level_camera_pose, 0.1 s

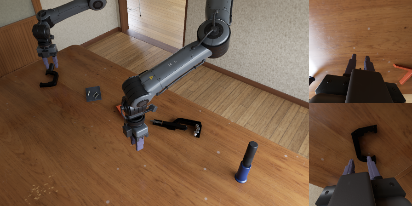R -585 822 1252, 0 100 0, -99 0 -12, 40. L -70 785 649, 0 100 1, -56 -1 83, 27. Base. Camera 1664, 0 66 75, 100 0 0
R354706563500600500401500488040 L482696412500600501444499583027 B500500500

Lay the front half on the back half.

R354706563500600500401500488024
